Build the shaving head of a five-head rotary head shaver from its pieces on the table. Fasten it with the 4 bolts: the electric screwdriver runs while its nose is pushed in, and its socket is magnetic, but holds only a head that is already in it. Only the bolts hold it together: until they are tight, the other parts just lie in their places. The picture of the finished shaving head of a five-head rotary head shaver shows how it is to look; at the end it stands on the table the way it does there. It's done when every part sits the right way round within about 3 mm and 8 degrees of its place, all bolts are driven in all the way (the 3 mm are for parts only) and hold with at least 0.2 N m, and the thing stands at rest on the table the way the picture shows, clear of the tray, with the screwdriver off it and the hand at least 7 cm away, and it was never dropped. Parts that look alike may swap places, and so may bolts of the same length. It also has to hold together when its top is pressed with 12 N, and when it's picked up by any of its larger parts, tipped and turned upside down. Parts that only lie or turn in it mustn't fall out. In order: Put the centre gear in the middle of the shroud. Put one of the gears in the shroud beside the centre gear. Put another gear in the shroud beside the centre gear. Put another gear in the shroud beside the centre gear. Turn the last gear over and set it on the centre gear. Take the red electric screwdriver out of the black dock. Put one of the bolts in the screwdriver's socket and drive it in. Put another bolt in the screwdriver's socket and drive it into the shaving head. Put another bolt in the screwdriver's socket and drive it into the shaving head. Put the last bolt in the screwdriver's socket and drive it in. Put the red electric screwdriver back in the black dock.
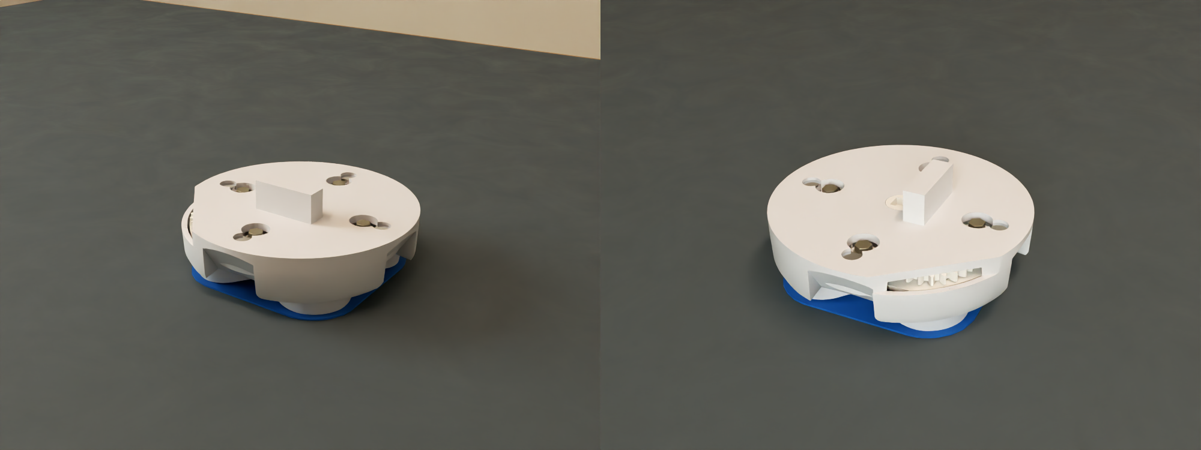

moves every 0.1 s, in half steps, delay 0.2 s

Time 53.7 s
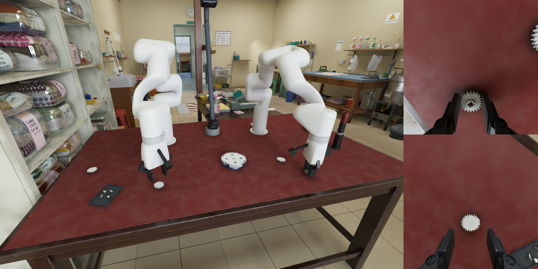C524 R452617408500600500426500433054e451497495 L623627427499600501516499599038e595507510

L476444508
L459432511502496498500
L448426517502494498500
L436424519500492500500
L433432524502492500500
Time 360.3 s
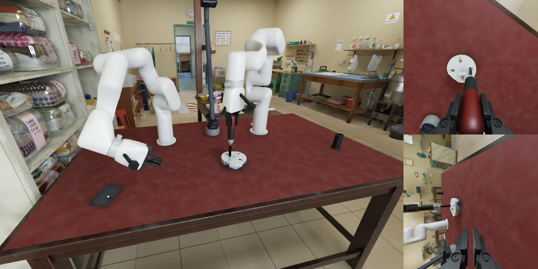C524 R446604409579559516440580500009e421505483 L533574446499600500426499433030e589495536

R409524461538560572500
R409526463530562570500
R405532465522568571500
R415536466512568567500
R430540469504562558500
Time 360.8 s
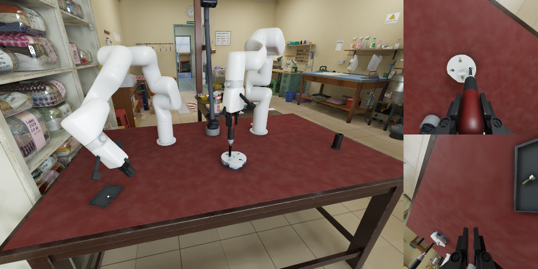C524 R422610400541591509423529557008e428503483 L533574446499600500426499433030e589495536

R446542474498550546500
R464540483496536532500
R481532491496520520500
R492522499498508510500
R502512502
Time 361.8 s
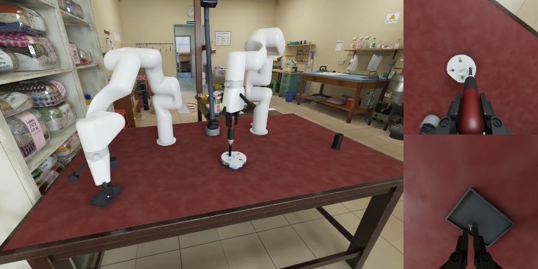C524 R405622394500600500454500589008e434505478 L533574446499600500426499433030e589495536

hold
hold
hold
hold
hold
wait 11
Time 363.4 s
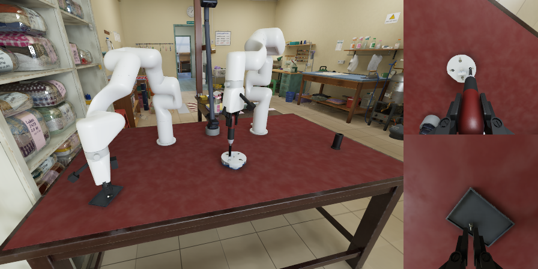C524 R405622394500600500454500589008e434505478 L533574446499600500426499433030e589495536

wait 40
L500500500
L498502500
L500506500
L500508500
L500508500
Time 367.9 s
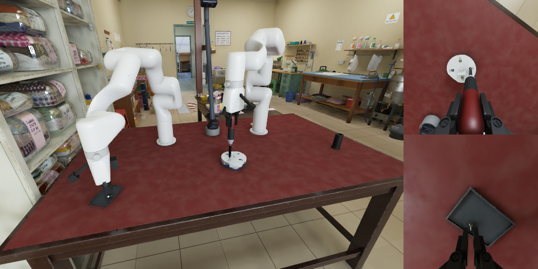C524 R405622394500600500454500589008e434505478 L533574446499600500426499433030e589495536

L500508500
L500508502
L500508500
L498506500
L500506500
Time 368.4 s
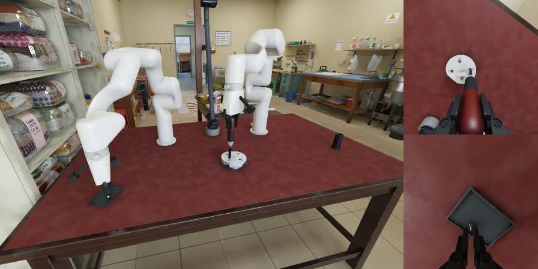C524 R405622394500600500454500589008e434505478 L533577446499600500426499433030e589495535

L500498500
hold
hold
hold
hold
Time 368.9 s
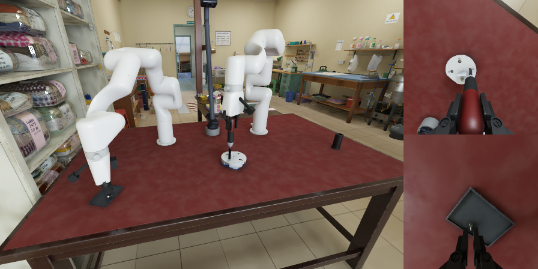C524 R405622394500600500454500589008e434505478 L533578446499600500426500433030e589495535

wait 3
L500500500
L500502500
hold
hold
L500504500
hold
L500502500
L502502500
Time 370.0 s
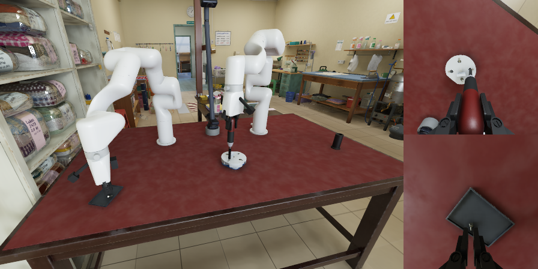C524 R405622394500600500454500589008e434505478 L533578446499600500426499433030e589495535

hold
L502500500
hold
L500500502
hold
hold
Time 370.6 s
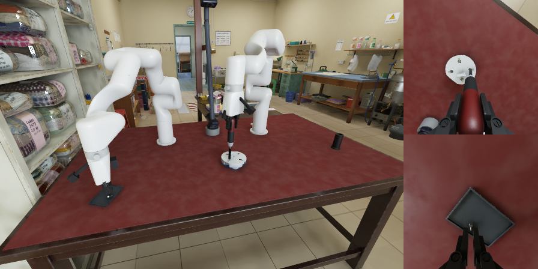C524 R405622394500600500454500589008e434505478 L533578446499600500426499433030e589495535

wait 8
L498500500
hold
L500500500
hold
hold
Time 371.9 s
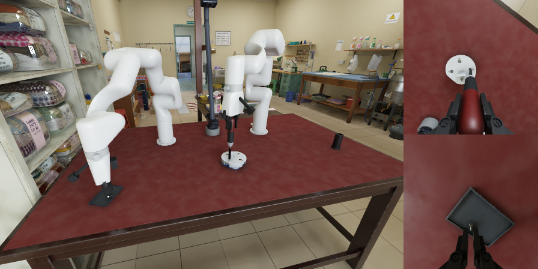C524 R405622394500600500454500589008e434505478 L533578446499600500426500433030e589495535

L502496500
hold
L500500500
L498502500
hold
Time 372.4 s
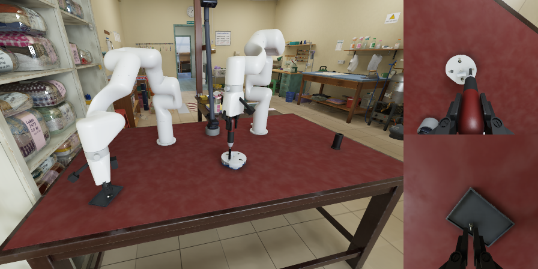C524 R405622394500600500454500589008e434505478 L533578446499600500426499433030e589495535

L498500500
hold
L500502500
hold
hold
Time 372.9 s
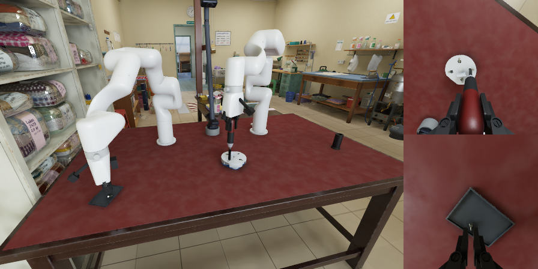C524 R405622394500600500454500589008e434505478 L533579446499600500426500433030e589495535

hold
hold
Le509500496
L500500500
L500504500
L500510500
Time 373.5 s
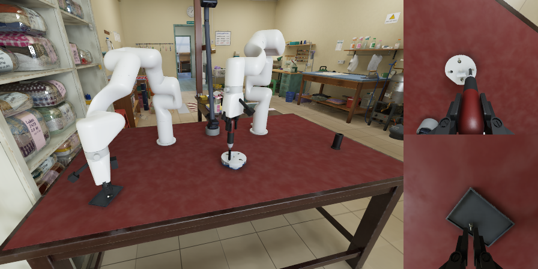C524 R405622394500600500454500589008e434505478 L533579446499600500426499433030e590495534

L500512500
L500514500
hold
L502512500
L502514500
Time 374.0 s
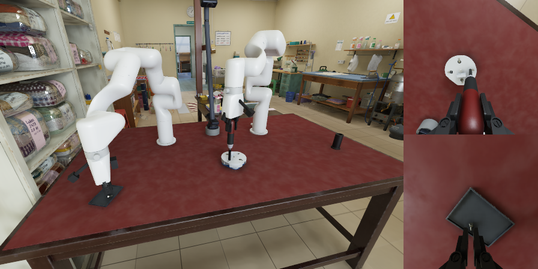C524 R405622394500600500454500589008e434505478 L533580446499600500426500433030e590495534

hold
hold
L502514502
hold
hold
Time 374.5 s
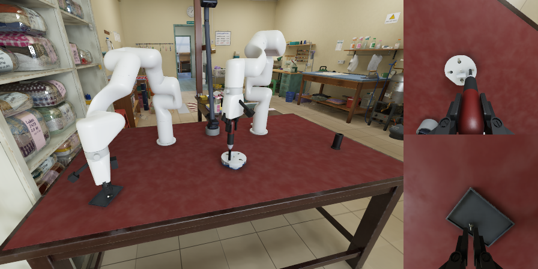C524 R405622394500600500454500589008e434505478 L533580446499600501426500433030e590496533

L500514500
hold
hold
L502514502
hold
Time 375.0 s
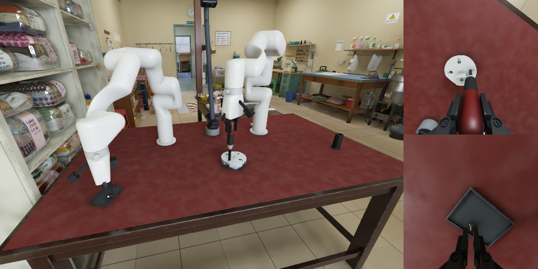C524 R405622394500600500454500589008e434505478 L533581446500600501426500433030e589496533

hold
hold
L502514500
L502516500
hold
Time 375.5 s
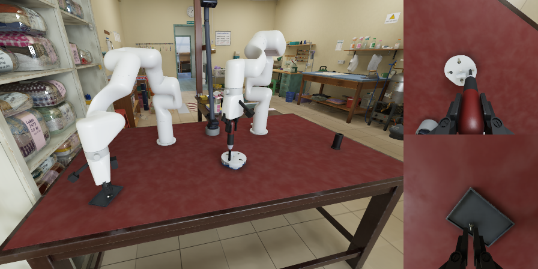C524 R405622394500600500454500589008e434505478 L533581446499600500426500433030e590496533

hold
hold
hold
L500514502
hold
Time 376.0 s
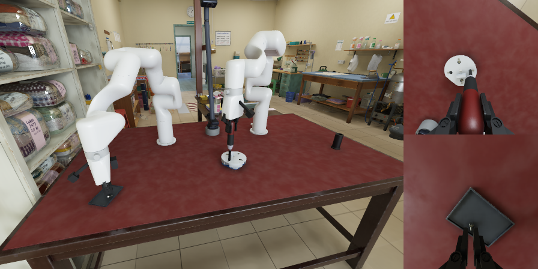C524 R405622394500600500454500589008e434505478 L533581446499600501426500433030e589496533

hold
L502516502
hold
hold
L502514500
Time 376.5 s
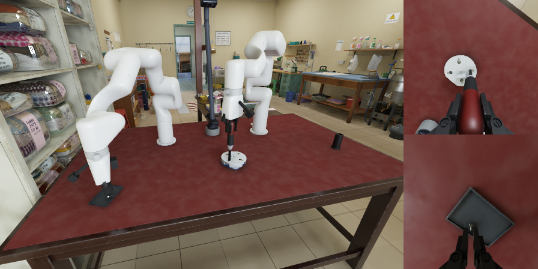C524 R405622394500600500454500589008e434505478 L533581446499600500426500433030e589496533

hold
hold
hold
L502514502
hold
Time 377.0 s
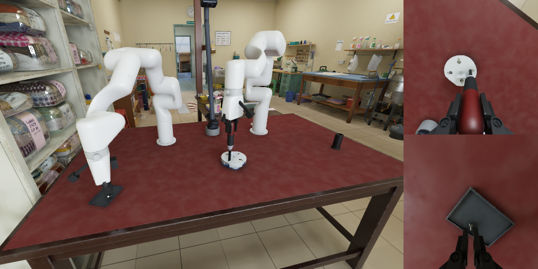C524 R405622394500600500454500589008e434505478 L533582446499600501426500433030e589496533

L502514502
hold
hold
L500514500
hold
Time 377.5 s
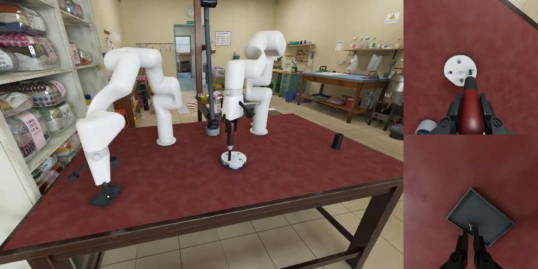C524 R405622394500600500454500589008e434505478 L533582446499600500426500433030e590496533

hold
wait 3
L502510502
L502506502498498500500
L502500502498496500500
L502498500500496500500
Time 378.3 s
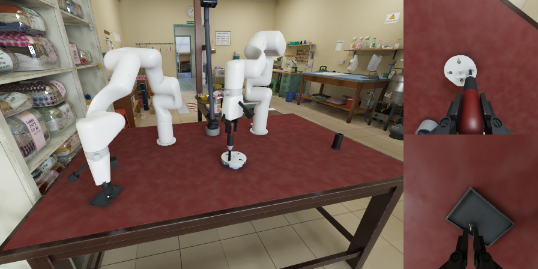C524 R405622394500600500454500589008e434505478 L533581446500600500426500433030e589496533

L502498498
L502496500
L500494500
L500490500
L500484500
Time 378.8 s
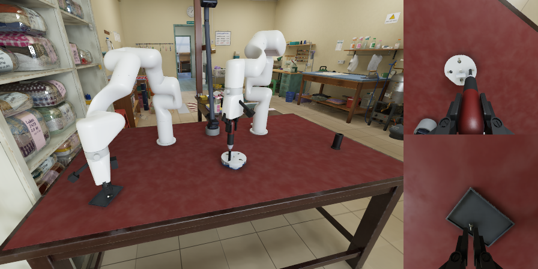C524 R405622394500600500454500589008e434505478 L533581446499600500427499431030e590495534

L502482500
L500490500500500500500
L500498500
hold
L500496500
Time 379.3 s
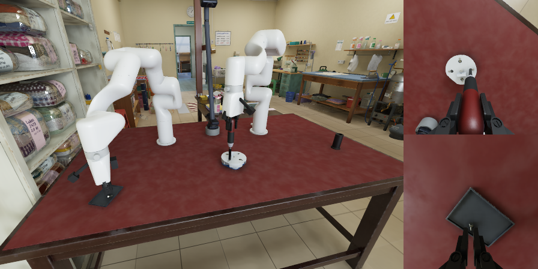C524 R405622394500600500454500589008e434505478 L533578446499600500427500431030e590495534

hold
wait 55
R500500500500500500503
R500502500500500500503
R500504500500500500503
R502506500500498500495
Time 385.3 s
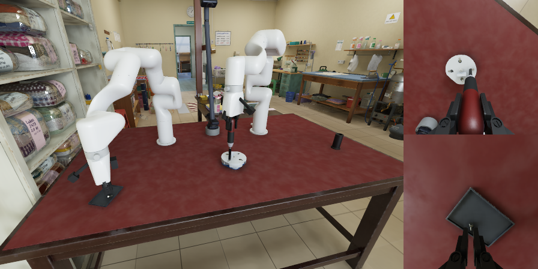C524 R405622394500600500454500589012e434505478 L533578446499600500427500431030e590495534

R502508502
R500510502
R500510502500498500500
R500508500
R502508500
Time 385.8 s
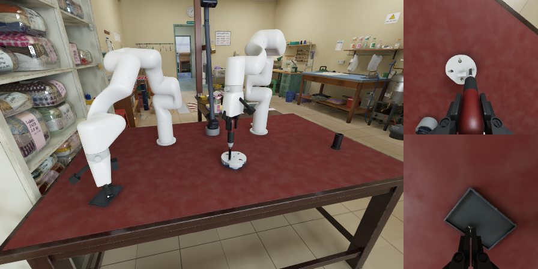C524 R406625394500600500453500588003e434506477 L533578446499600500427500431030e590495534

R500506500
R500504500
hold
R500504500
R500502500
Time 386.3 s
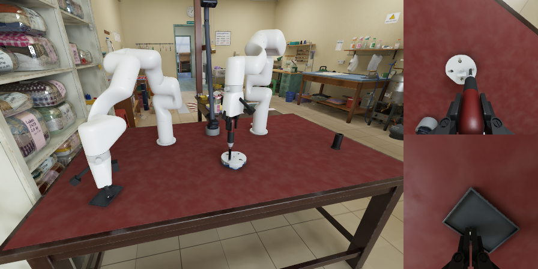C524 R406626394500600500453500588003e434506477 L533578446499600500427500431030e590495534

hold
hold
hold
hold
hold
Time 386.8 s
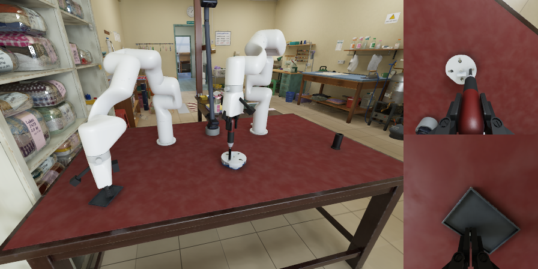C524 R406627394500600500453500588003e434506477 L533578446499600500427500431030e590495534

hold
hold
hold
R498502500
R496502501
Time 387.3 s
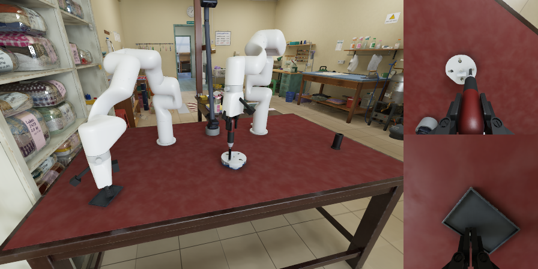C524 R406627394500600500453500588003e434506477 L533578446499600500427500431030e590495534

R491502503
R489504506
R484504507
R484504507
R486504508
